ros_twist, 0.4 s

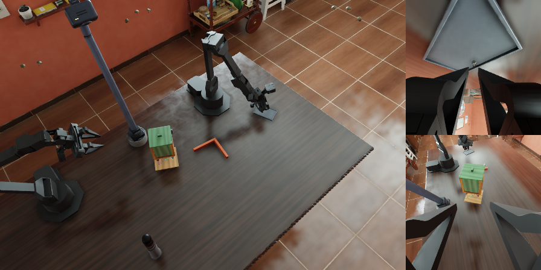R 136 -195 323, 20 75 -63, 97 -25 1, 50. L 309 666 31, 32 56 -77, -87 49 0, 14. Camera 941 -272 1317, -46 34 -82, 63 77 -3

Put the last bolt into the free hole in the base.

right_twist: {linear: {x: 0.000, y: 0.000, z: 0.000}, angular: {x: 0.00, y: 0.00, z: 0.00}}
right_gripper: {position: 0.051}
left_twist: {linear: {x: 0.001, y: -0.002, z: -0.011}, angular: {x: 0.00, y: 0.01, z: -0.06}}
left_gripper: {position: 0.014}
